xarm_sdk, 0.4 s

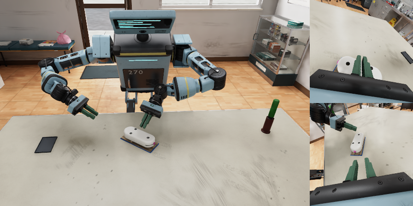R 477 -262 134, 30 81 -50, 94 -34 0, 21. L 552 -10 116, 73 -47 -50, -46 -87 15, 5. Camera 1402 -4 785, -84 5 -54, 6 100 0
right.set_servo_cartesian([477.0, -261.7, 133.6, 179.5, -59.9, 70.5])
right.set_gripper_position(164)
left.set_servo_cartesian([552.2, -9.9, 115.6, 163.0, -58.3, -13.1])
left.set_gripper_position(42)

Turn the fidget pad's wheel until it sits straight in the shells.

right.set_servo_cartesian([477.0, -261.6, 133.7, 179.4, -59.8, 70.8])
left.set_servo_cartesian([519.6, -6.1, 95.1, 177.0, -33.2, -27.4])
left.set_gripper_position(60)
